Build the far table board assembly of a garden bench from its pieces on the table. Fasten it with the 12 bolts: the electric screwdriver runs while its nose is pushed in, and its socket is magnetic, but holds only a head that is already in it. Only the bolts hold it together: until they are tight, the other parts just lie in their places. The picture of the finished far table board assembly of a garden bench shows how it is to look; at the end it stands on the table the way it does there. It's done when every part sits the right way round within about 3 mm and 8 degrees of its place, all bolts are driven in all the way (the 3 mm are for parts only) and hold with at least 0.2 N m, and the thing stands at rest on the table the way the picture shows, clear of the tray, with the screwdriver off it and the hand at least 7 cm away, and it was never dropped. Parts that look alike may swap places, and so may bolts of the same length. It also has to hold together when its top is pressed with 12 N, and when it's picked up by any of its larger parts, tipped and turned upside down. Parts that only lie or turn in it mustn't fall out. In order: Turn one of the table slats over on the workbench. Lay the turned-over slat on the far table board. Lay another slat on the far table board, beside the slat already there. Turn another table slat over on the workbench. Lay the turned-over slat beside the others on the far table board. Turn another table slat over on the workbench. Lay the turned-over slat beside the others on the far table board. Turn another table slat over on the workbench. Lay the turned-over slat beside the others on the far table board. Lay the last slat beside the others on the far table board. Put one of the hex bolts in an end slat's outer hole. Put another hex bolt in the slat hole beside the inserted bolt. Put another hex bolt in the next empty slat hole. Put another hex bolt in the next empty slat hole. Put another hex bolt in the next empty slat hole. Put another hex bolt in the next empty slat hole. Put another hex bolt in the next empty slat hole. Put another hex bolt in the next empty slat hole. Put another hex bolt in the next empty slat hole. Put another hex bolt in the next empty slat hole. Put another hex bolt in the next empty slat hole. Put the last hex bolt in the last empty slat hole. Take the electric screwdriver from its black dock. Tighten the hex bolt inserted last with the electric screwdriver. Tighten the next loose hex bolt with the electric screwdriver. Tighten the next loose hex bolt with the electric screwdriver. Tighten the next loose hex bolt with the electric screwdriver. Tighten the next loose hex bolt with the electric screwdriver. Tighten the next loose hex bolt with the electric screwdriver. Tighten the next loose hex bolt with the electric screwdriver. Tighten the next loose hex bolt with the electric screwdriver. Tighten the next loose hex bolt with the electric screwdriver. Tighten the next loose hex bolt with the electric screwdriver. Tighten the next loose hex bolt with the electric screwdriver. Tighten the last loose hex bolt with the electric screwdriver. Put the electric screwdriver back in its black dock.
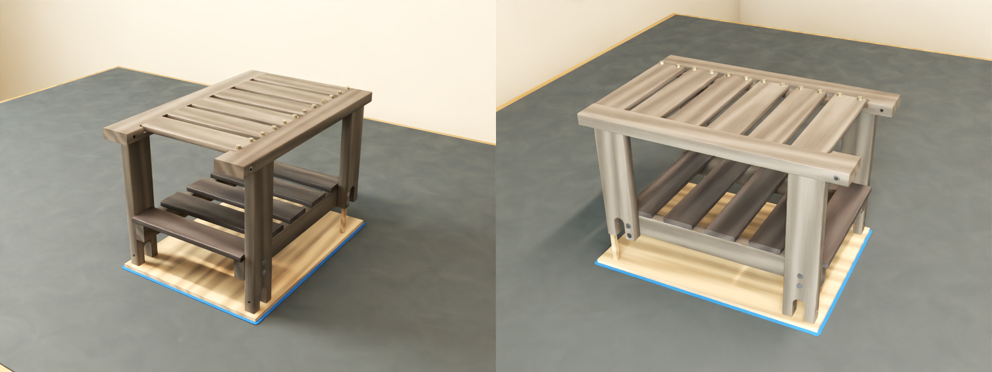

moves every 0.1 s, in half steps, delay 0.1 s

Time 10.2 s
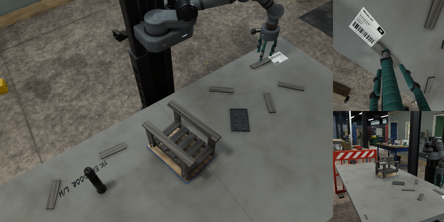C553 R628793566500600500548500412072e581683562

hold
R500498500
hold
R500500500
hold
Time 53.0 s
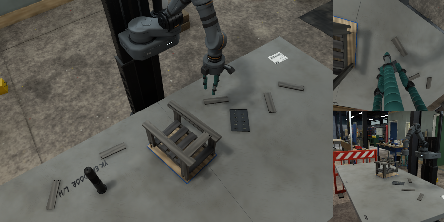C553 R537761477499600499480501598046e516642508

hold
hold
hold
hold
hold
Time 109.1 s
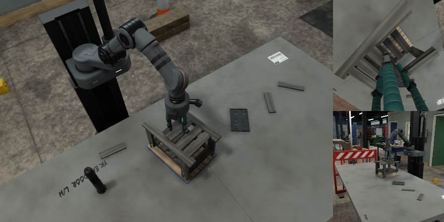C553 R494756418497600497431500573054e459655456

R503502502501500498500
R502504501504498495500
R500506500504500495500
R500506500502500497500
R500504500501500498500
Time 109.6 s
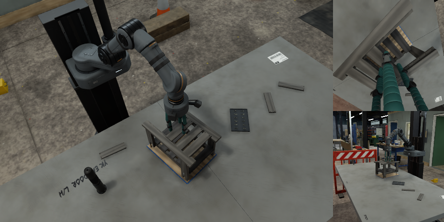C553 R494757418500600499431500572054e458655455

R500504500
R500504500
hold
R500502500
hold
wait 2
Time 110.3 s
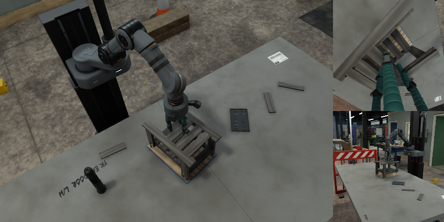C553 R494758418500600500431501572054e458655455

R500502500500500500514
R500502500500500500507
hold
hold
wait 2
R500498500498500499500
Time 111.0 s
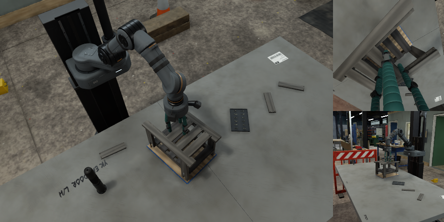C553 R494758418500600500431500572061e458655455

R499496502492500491500
R498494503485500486500
R498492503484500485500
R500494500489500489500
R501498496494500495500
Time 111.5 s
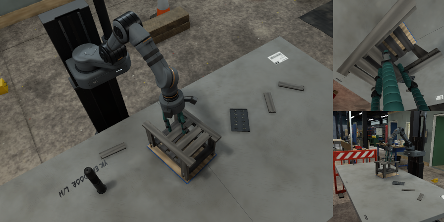C553 R494757419511599489432515571061e454649461

R505500494
R505500494
R506500495
R505500494
R506500492
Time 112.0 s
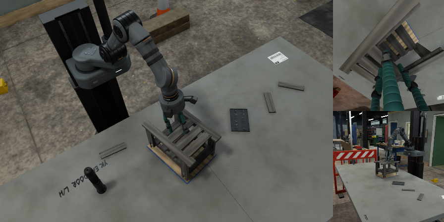C553 R495757417511599488432516571061e454650461

hold
R504500498
hold
hold
hold
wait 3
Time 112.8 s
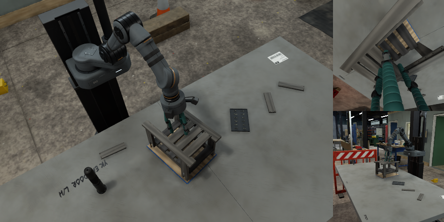C553 R496757416511599488432516571061e455650460

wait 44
R499498502
R496496502
R490484503500494500500
R486468502499488502510
R467452500499470504500
R444444500498450509500
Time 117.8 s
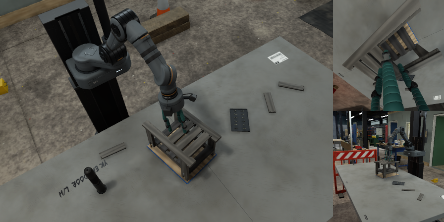C553 R492751417511599489424516563069e450646462

R427450499497436510500
R422466503497432510500
R421480504497430510500
R422488503499428512500
R420494502500428510500e458486503
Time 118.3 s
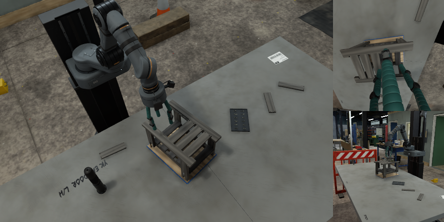C553 R472742417509599491401509505071e435638465

R419498503500428510500
R418504505500428510500
R419510503500430510500
R420520502500430510500
R422528500499428507500
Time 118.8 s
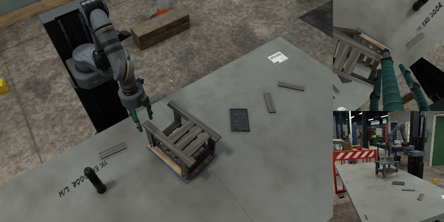C553 R450744418506600494418501442071e424636465

R423540501501428508500
R422550500501430508500
R423562501501432506500
R425572503501434506500
R432574503501440506500
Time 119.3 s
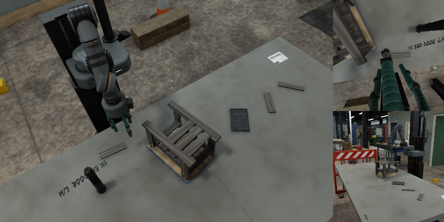C553 R430759418503600497470498405071e416637453

R442570503502446504500
R446570501500450503500e497534429
R442576500500448503500e495548428
R445580503500448503500
R449574501500454503500e478560447
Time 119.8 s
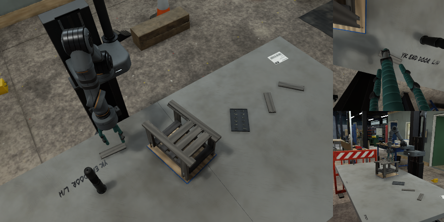C553 R415779418502600500520500402071e412647432

R452568501500460503500
R462562506499468504500
R478550506498478503500
R489528501499490502500
R496512502
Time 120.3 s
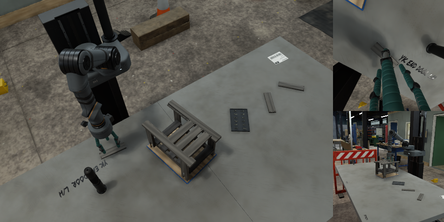C553 R406792418500600500543500410071e407660426

hold
hold
hold
hold
hold
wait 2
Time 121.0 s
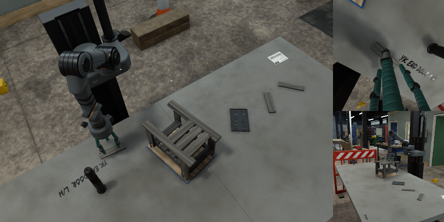C553 R406793418500600500543500410071e407660425

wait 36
R500500500500500500486
R503502502500510500500
R508504506500524500500
R514508508500538500500
R519510512500552500500
R520512513500558500500
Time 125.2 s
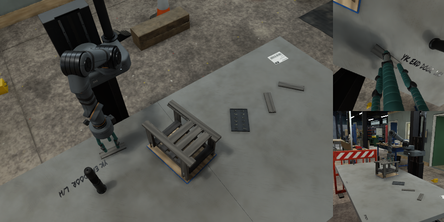C553 R408794420500600501523501403057e410662428

R520512513500560500500
R520512513500560500500
R520512513499560502500
R522512514500560500500
R522512514500560500500
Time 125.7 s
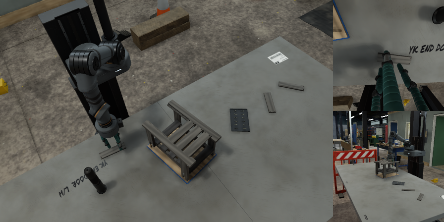C553 R414797423500600500467500406057e415665432

R521510512500560500500
R521510512500560500500
R520510513500558500500
R520510513498558499500
R517514511498548499500
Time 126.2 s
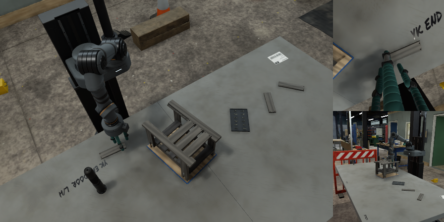C553 R419800427500600500421500439057e420668436

R511522509500532500500
R506524502500518500500
R503522500500508500500
R502518501
R500512500
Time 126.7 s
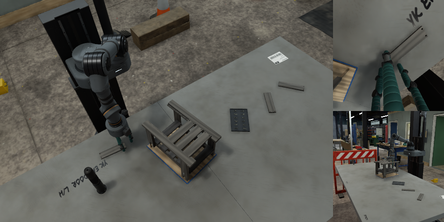C553 R422806428500600500409501458057e422674437

R500508500
R500508500500498500485
hold
hold
hold
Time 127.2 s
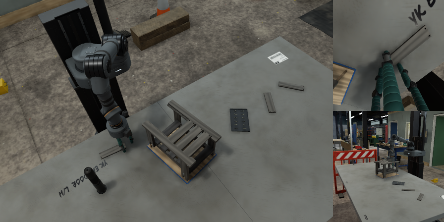C553 R422808428501600500410501457057e422676437

hold
hold
hold
hold
hold
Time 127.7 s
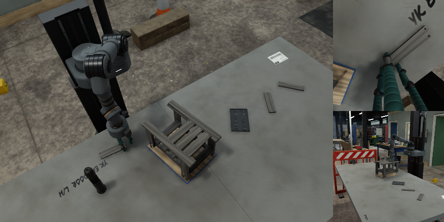C553 R421808428500600500410500457045e422676437

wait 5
R500488500502500494500
R502456501510500480500
R504428501517502465500
R507418501524500450500
R508418503529500439500
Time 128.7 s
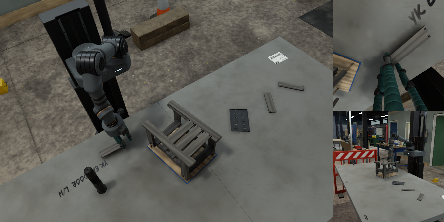C553 R422797428518598508411520458045e409666434

R506418505533500432500
R506422502533500427500
R504432501535500426500
R505446504535502426500
R505464504533502432500
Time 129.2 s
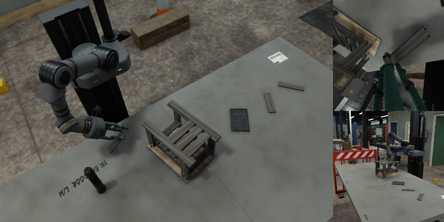C553 R424777429570563534443577473045e378677417

R504480501528502438500
R506498502524502450500
R503512502518502463500
R503518502509500482500
R497514500
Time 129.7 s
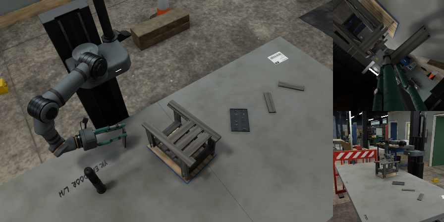C553 R425775430589517542484598493045e364705407

R488508496
R477508487
R465510480496500505500
R459512478493500512500
R457512477488500521507
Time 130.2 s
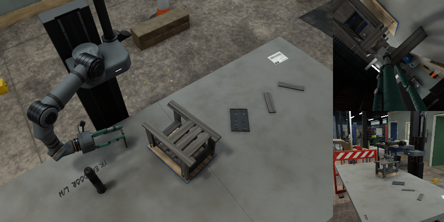C553 R419776427589517542485599493046e360705407

R457516477486500527500
R457520477483500532500
R456526479482500537500
R457532480482500537500
R460538479482498537500
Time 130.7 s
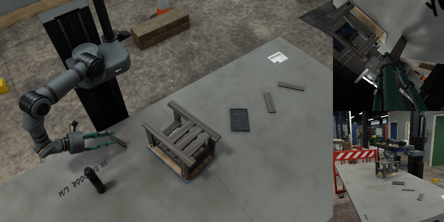C553 R407780422581545537459589481046e360690412

R463544482483498538500
R468548486483500538500
R473550486482500537500
R476548489482500537500
R482548491483500538500
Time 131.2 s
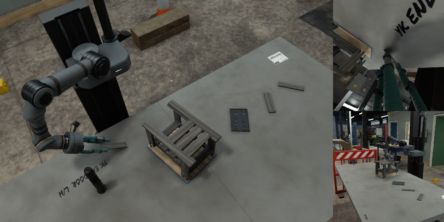C553 R399792418562573529434568468046e368683416

R489546494483500538500
R494540498485500536500
R496532499486500532500
R498526499486498527500
R501522498489498524500
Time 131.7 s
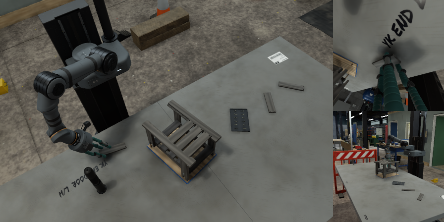C553 R396803417536592516417540461045e381679422

R500518500493500519500
R502512501495500514500
R500508500495500509500
R500506500498500506500
hold
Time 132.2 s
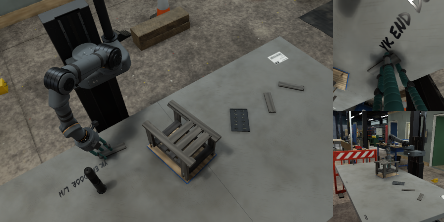C553 R397806417523597510412525459045e388678424

hold
hold
hold
R500500500500500500515
R500500500500500500509
hold
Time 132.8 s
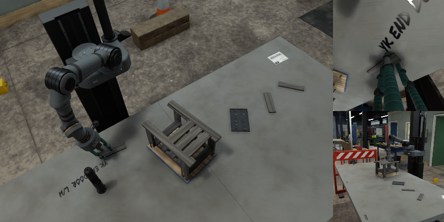C553 R397807417522597511412525459049e388678424

hold
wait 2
R501500498500500500504
R501496498
R500488500
R500478503500508503500
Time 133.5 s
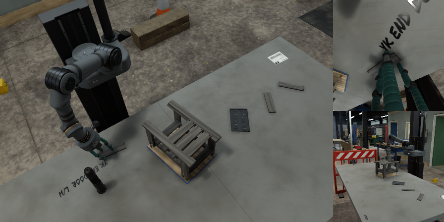C553 R397806416522597511412525459058e388677424

R502472504504520505500
R508474506505538509500
R509478507507556513514
R513480510507566513500
R513482510506570515500
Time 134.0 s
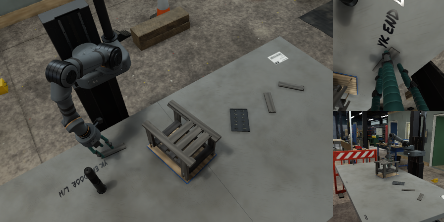C553 R398799418517598508402518491063e393669427

R513486510506572515500
R513488510506572515500
R513488510505572514500
R513488510500574513500
R513492510499572512500
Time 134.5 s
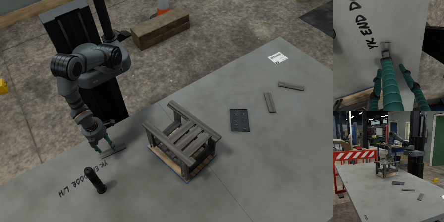C553 R401796421508600503417505556072e400663429

R511496511499570512500
R509504507498558509500
R506512505498540506500
R505510504500522503500
R502504501
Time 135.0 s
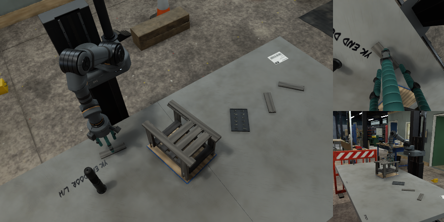C553 R404796423501600500456501590072e406664431

R498502499500502500500
hold
hold
hold
R501500498
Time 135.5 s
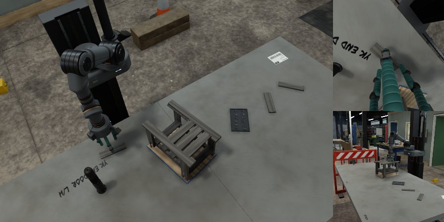C553 R404796423500600500458500591072e406664432

hold
hold
hold
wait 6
R500510500
R500524500
